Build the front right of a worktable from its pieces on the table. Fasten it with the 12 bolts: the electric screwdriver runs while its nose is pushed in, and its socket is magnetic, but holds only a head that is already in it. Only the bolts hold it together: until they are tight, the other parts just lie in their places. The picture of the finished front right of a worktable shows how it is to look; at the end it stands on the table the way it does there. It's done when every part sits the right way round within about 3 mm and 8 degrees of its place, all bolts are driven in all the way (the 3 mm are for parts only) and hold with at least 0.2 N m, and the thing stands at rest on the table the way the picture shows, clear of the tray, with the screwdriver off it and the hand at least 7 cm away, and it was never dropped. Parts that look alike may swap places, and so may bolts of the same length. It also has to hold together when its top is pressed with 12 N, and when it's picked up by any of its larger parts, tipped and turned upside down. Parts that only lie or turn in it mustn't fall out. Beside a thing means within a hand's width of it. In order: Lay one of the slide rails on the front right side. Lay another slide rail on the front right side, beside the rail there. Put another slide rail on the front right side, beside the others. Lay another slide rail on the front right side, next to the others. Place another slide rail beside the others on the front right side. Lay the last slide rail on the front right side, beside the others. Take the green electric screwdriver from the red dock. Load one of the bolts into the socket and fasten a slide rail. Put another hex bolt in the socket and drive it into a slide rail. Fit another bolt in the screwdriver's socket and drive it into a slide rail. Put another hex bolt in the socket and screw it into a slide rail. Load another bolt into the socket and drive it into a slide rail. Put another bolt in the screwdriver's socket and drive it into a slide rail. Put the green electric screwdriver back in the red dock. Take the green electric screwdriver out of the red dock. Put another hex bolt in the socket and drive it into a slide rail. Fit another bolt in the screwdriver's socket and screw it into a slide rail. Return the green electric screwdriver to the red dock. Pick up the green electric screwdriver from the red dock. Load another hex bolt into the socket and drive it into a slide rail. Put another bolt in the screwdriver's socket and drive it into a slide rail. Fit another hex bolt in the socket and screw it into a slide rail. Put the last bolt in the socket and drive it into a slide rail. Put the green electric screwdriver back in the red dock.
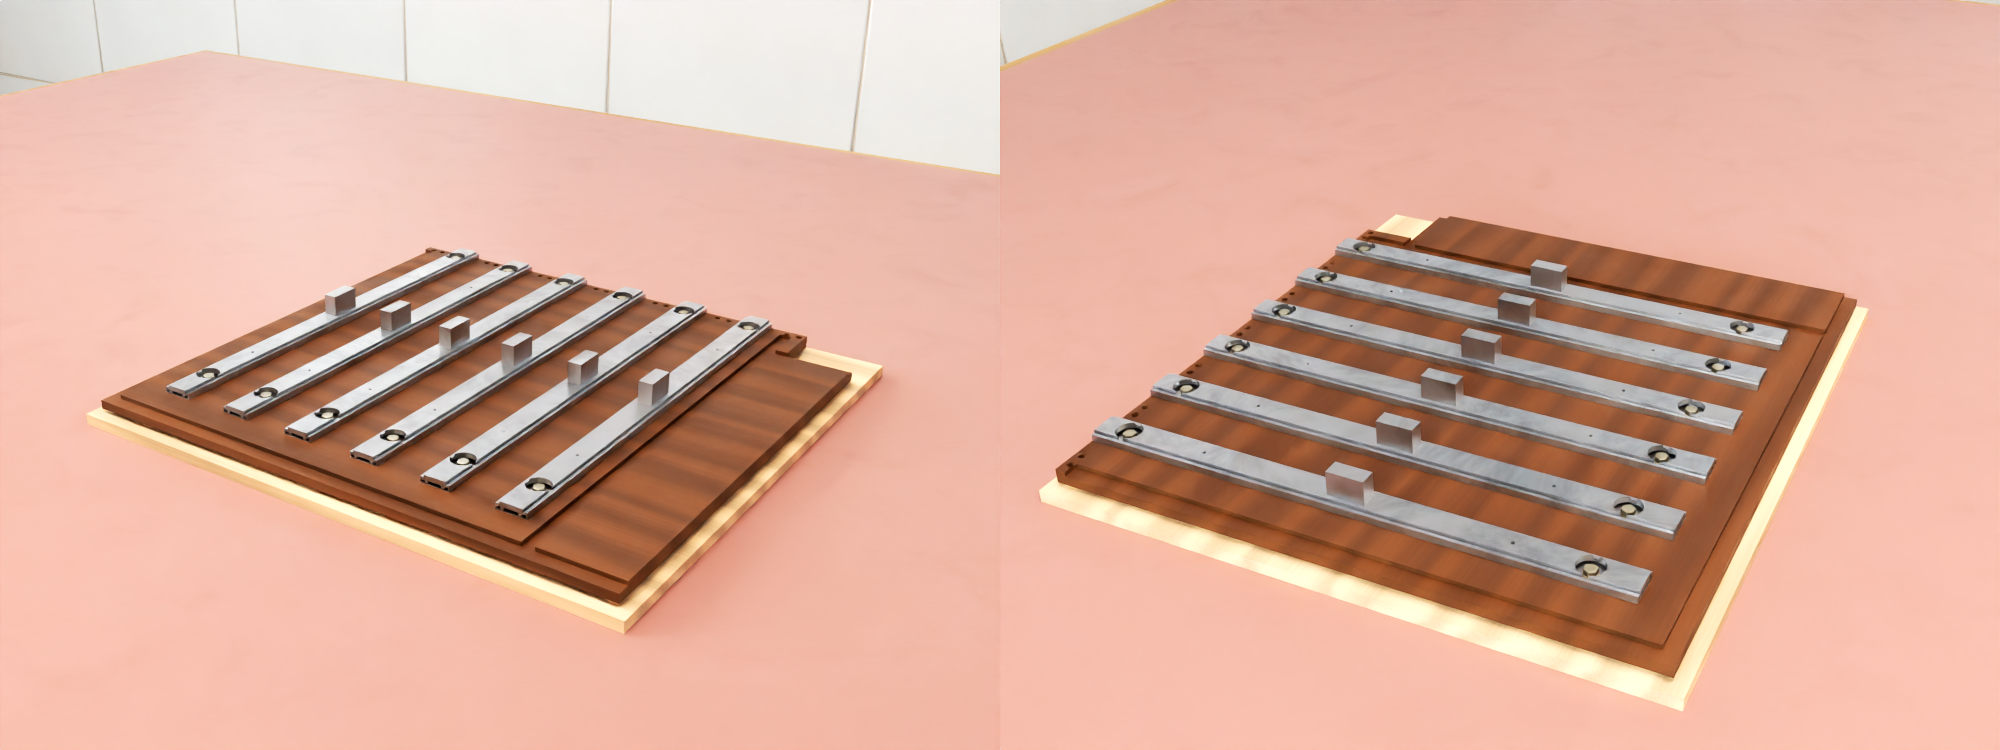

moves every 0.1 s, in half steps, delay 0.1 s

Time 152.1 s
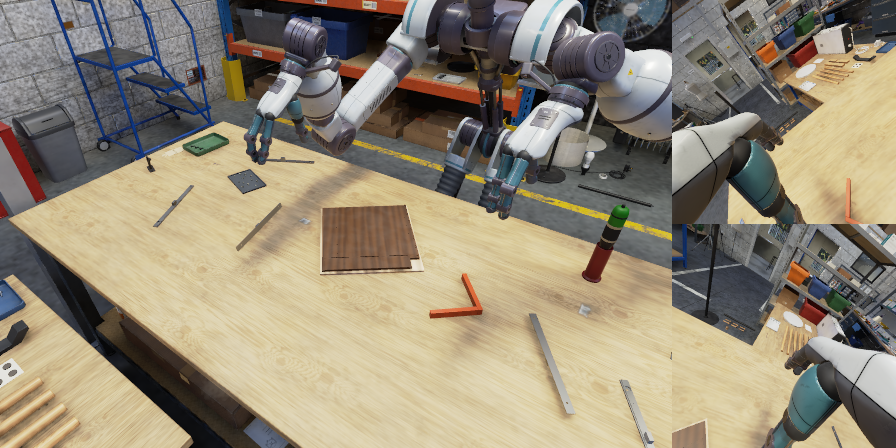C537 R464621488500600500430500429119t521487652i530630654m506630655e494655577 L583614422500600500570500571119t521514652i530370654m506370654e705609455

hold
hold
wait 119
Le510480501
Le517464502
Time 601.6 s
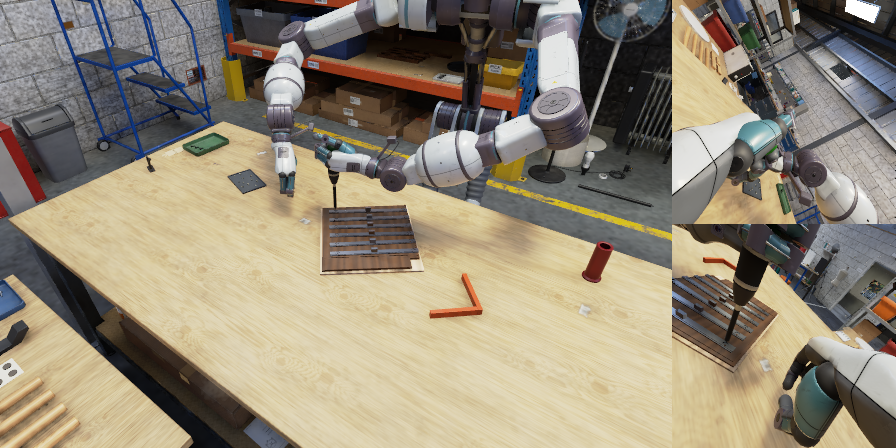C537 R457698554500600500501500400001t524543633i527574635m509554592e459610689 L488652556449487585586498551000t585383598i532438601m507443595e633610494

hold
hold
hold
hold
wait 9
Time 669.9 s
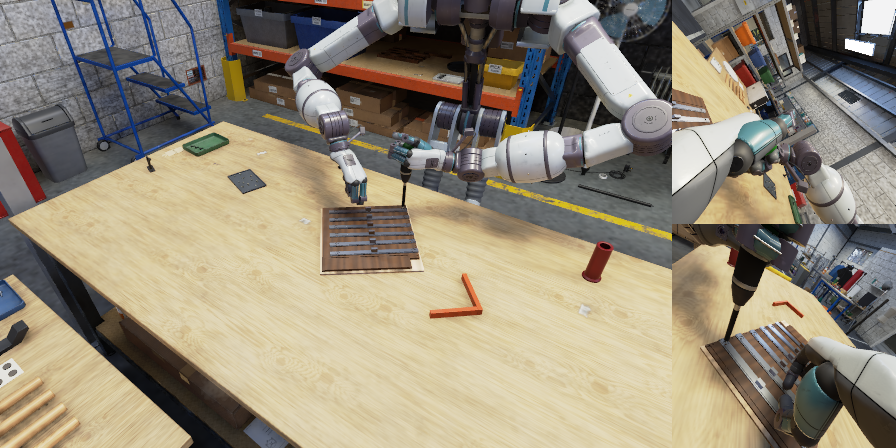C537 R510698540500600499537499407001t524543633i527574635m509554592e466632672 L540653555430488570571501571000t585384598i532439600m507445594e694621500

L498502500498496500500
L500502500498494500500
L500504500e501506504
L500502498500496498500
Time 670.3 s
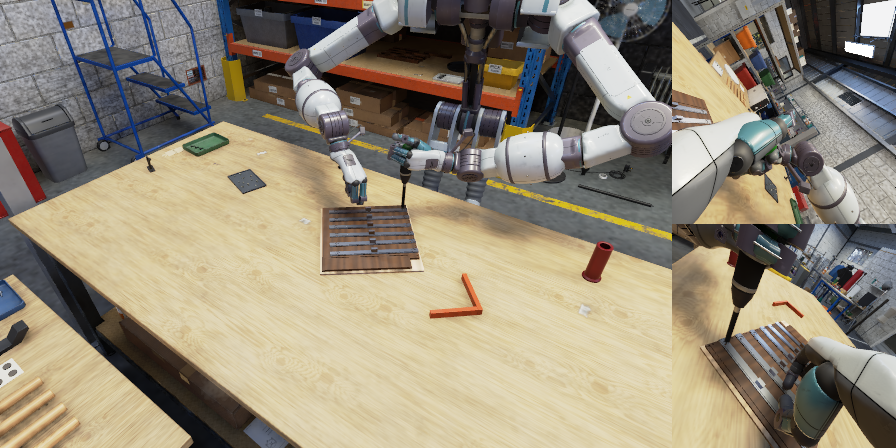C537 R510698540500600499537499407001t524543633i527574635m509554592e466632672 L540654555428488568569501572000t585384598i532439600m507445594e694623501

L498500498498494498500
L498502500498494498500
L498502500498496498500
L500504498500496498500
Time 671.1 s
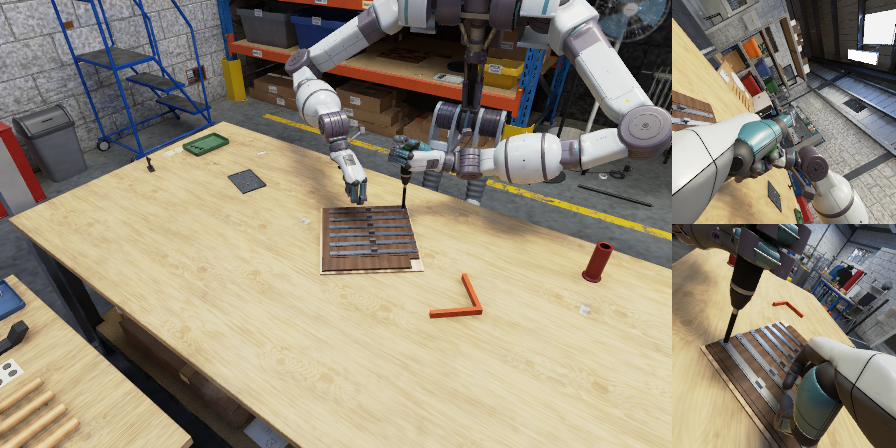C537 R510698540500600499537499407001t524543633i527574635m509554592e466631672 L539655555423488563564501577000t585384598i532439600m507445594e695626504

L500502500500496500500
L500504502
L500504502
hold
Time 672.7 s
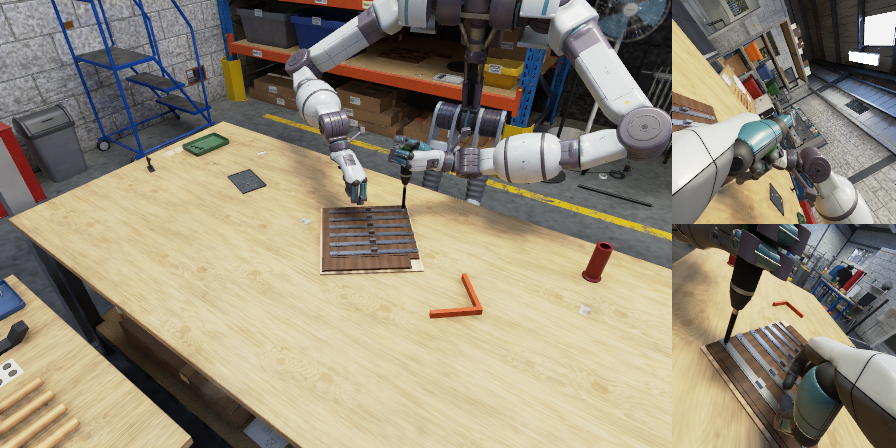C537 R510698540500600499537499407001t524543633i527574635m509554592e466632672 L539656555422489561562501579000t585384598i532439600m507445594e695627504

L500492500
L500488500
L500486502e497492495
L500488502
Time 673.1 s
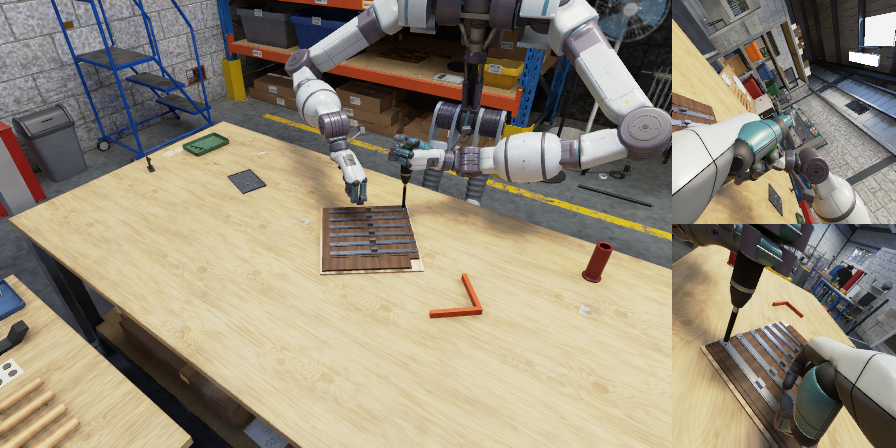C537 R510698540500600499537499407001t524543633i527574635m509554592e466632672 L539654555422489561562501579000t585384598i532439600m507445594e695627504

L500490502
hold
hold
hold
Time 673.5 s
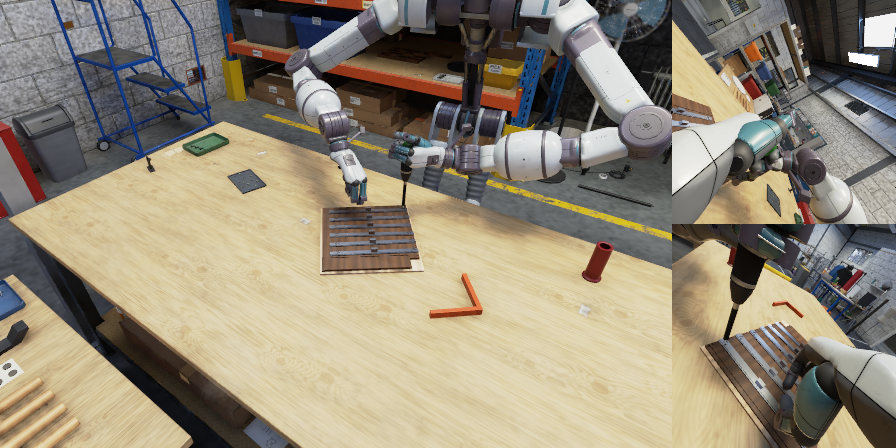C537 R510698540500600499537499407001t524543633i527574635m509554592e466632672 L539653555422488561562501579000t585384598i532439600m507445594e695626503

hold
hold
hold
hold
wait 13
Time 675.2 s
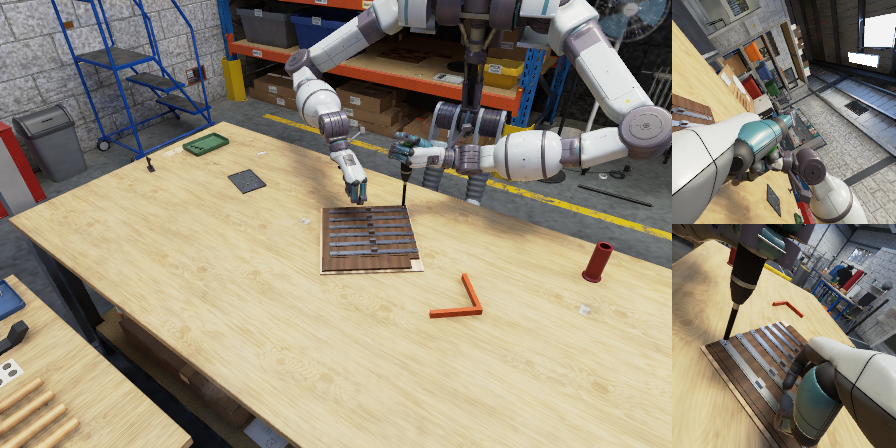C537 R510698540500600499537499407001t524543633i527574635m509554592e466632672 L539653555422488561562501579000t585384598i532439600m507445594e695626503

hold
hold
hold
hold
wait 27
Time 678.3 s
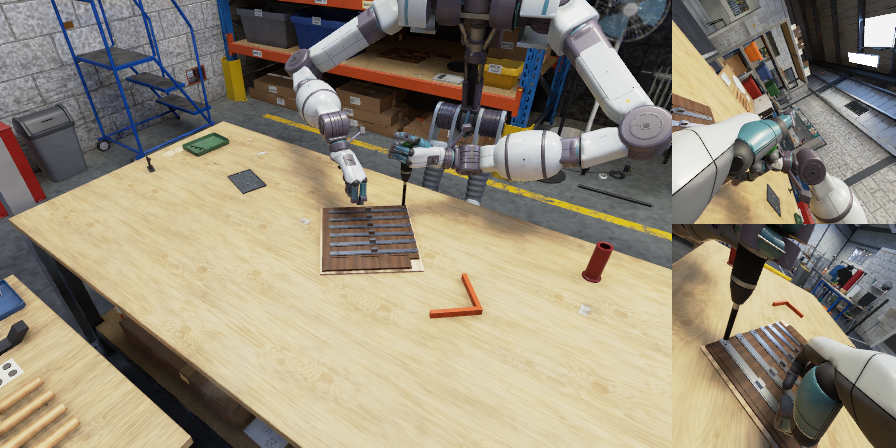C537 R510698540500600499537499407001t524543633i527574635m509554592e466632672 L539653555422488561562501579000t585384598i532439600m507445594e695626503

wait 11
L500502498
L499504496
L499504496
L500504498
L500504500500502498500
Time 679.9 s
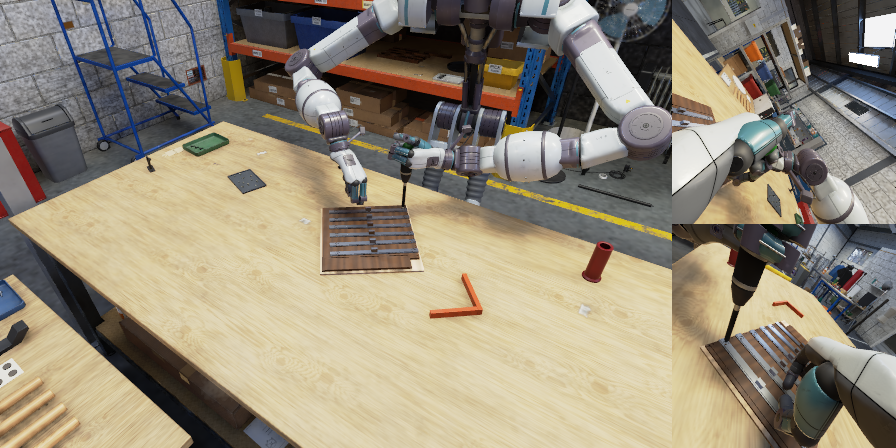C537 R510698540500600499537499407001t524543633i527574635m509554592e466632672 L539654554422488561562501579000t585384598i532439600m507445594e695626503

L500504502500504498500
L502502502498504498500
L502502502498504498500
L502502500498504498500
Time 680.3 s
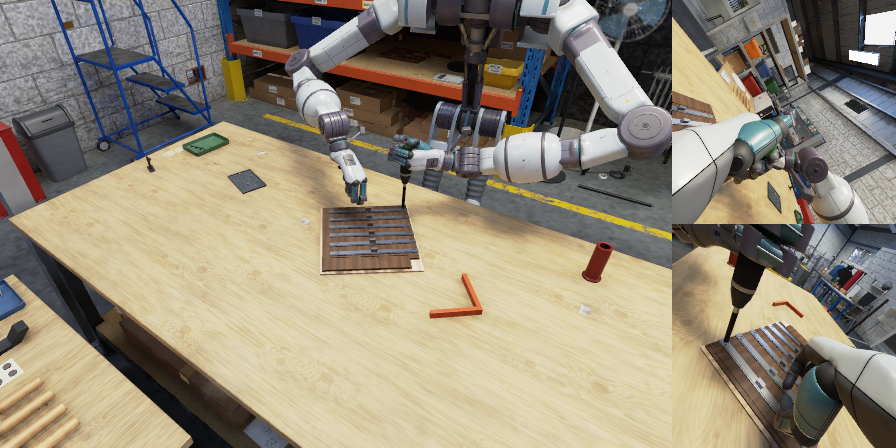C537 R510698540500600499537499407001t524543633i527574635m509554592e466632672 L539655555423488563563501577000t585384598i532439600m507445594e695626503

L502502500500506500500
L504502501500506500500
L504502501498506498500
L502502502
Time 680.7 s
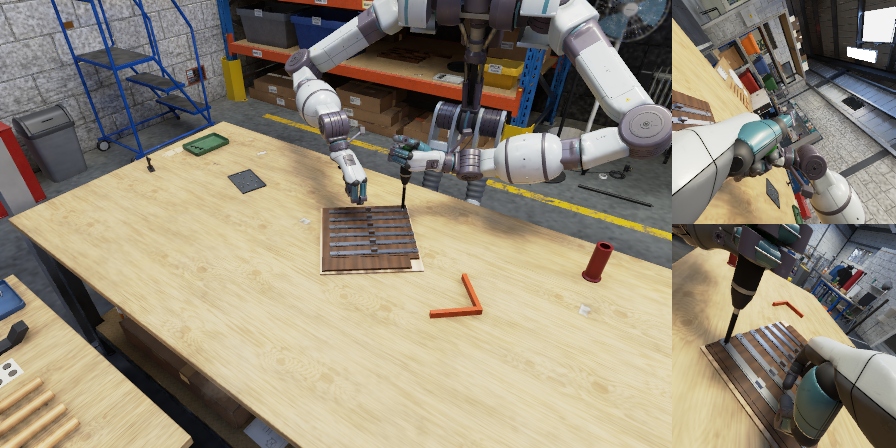C537 R510698540500600499537499407001t524543633i527574635m509554592e466632672 L540655555426488566566501575000t585384598i532439600m507445594e694625502

L500500502498504498500
L502502502500506498500
hold
L502500500498504498500
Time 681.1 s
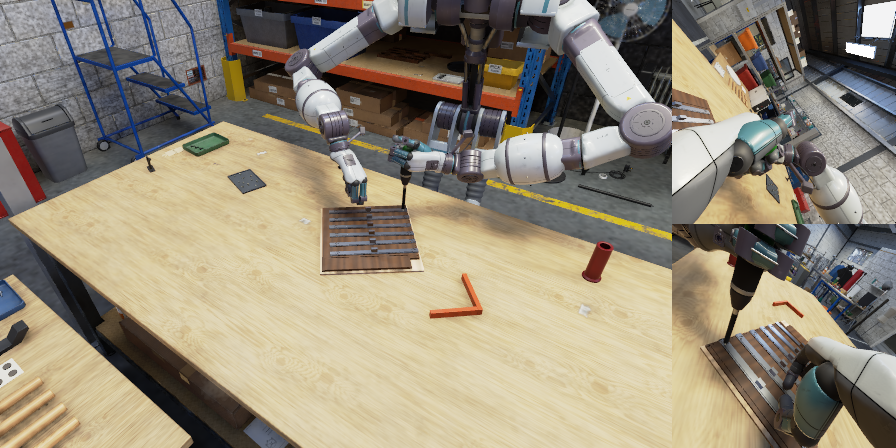C537 R510698540500600499537499407001t524543633i527574635m509554592e466632672 L540656555428488568569501572000t585384598i532439600m507445594e694623501

L503500503498504498500
L503500503
L501500504
L500500502i500501497
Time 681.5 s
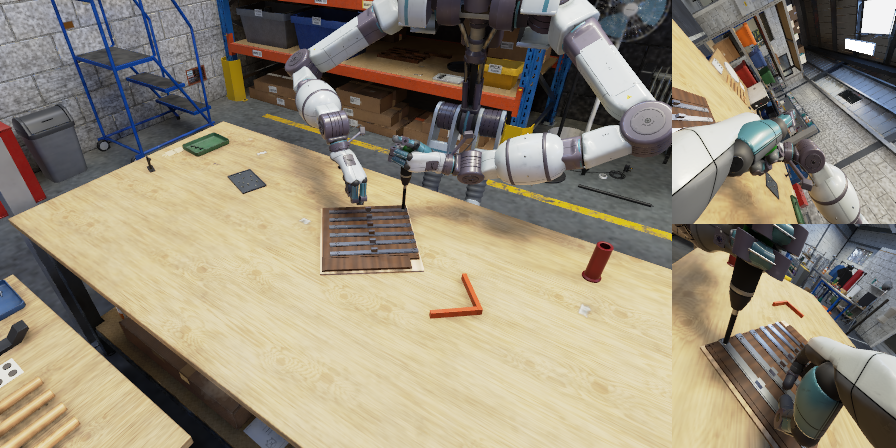C537 R510698540500600499537499407001t524543633i527574635m509554592e466632672 L541656556430489570570500571000t585384598i532440600m507445594e694622501

hold
L500500498
hold
L500500498
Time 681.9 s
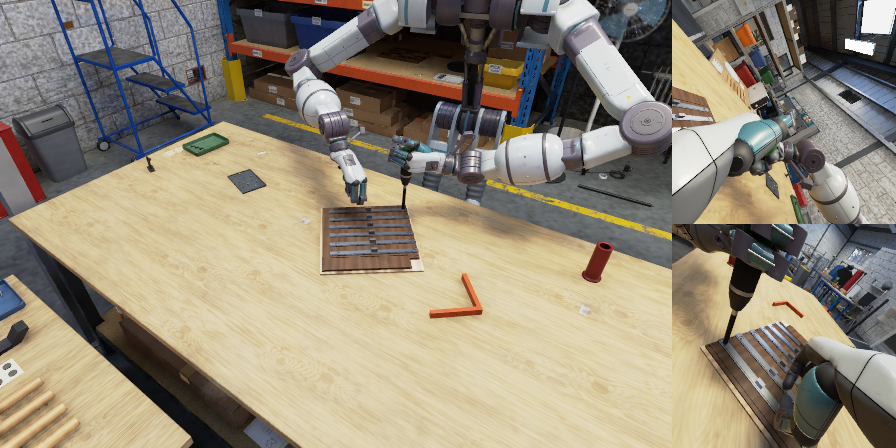C537 R510698540500600499537499407001t524543633i527574635m509554592e466632672 L541656556430489570571501571000t585384598i532440600m507445594e693622501

hold
hold
hold
hold
hold
hold
hold
L500500500
L500502500
hold
L500504500
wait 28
L500504500
L498506500
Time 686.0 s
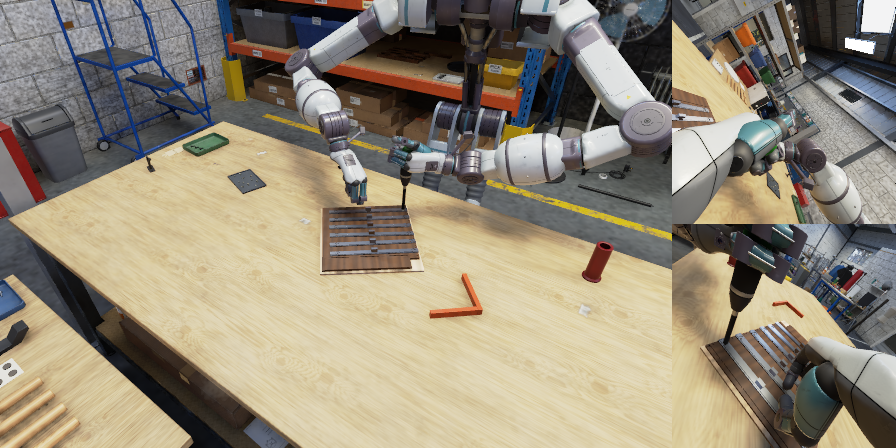C537 R510698540500600499537499407001t524543633i527574635m509554592e466632672 L540657556429489570570501571000t585384598i532440600m507445594e693622501

L498508500
L498508500
L500508500
hold
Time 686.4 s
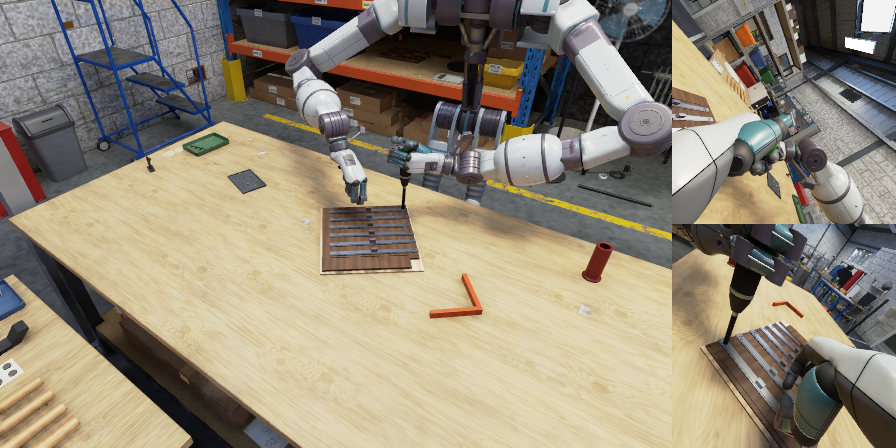C537 R510698540499600499537499407001t524543633i527574635m509554592e466632672 L540657556429490570570501571000t585384598i532440600m507445594e693623501

hold
hold
hold
hold
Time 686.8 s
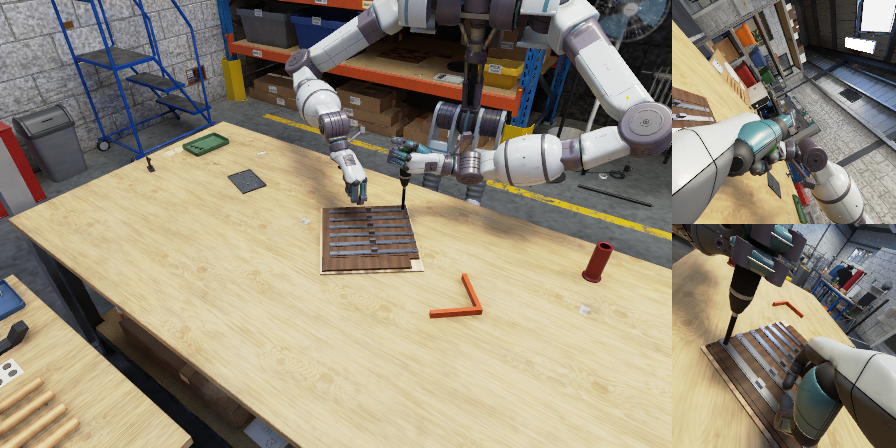C537 R510698540500600499537499407001t524543633i527574635m509554592e466632672 L540658556429490570570501571000t585384598i532440600m507445594e693623501

hold
hold
hold
L502504500
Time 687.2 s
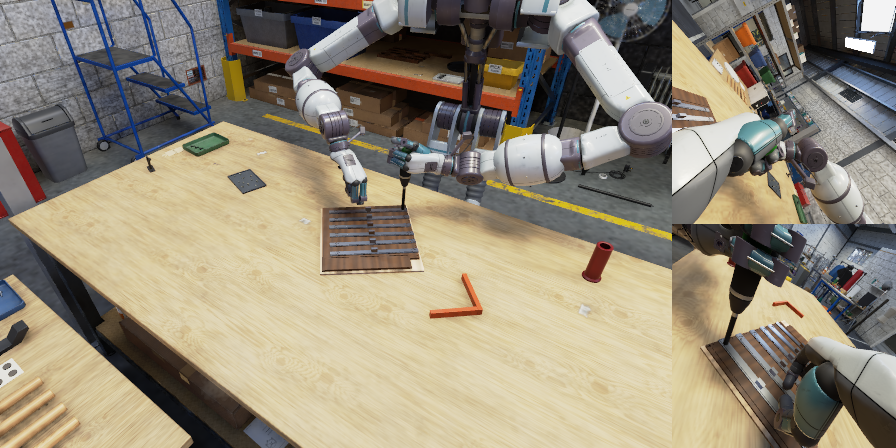C537 R510698540500600499537499407001t524543633i527574635m509554592e466632672 L540658556429490570570501571000t585384598i532440600m507445594e693623501

L502502500
L503498497
L503498497
L501498496
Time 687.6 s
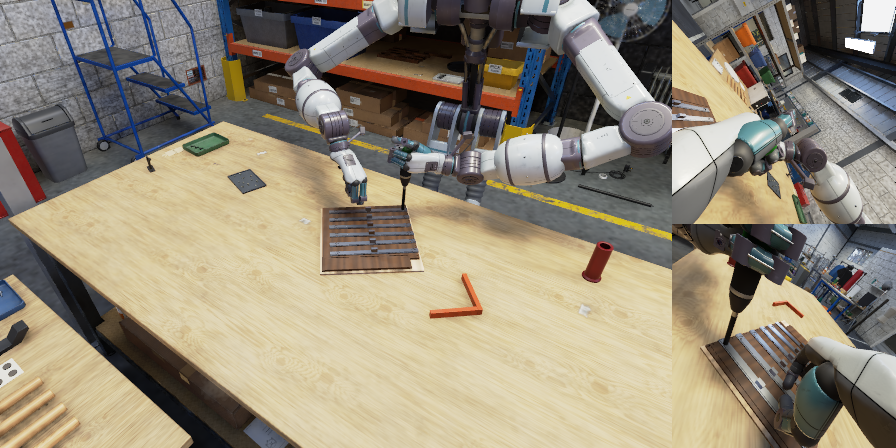C537 R510698540500600499537499407001t524543633i527574635m509554592e466632672 L540657556429490570570501571000t585383598i532440600m507445594e693623501

hold
L502498498
hold
hold
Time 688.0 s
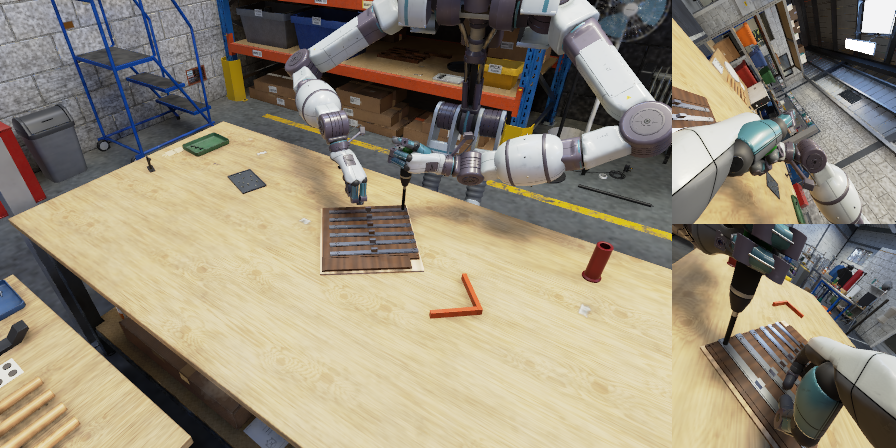C537 R510698540500600499537499407001t524543633i527574635m509554592e466632672 L541657555430489570570500571000t585383598i532440600m507445594e693623501

hold
hold
hold
Li500501496
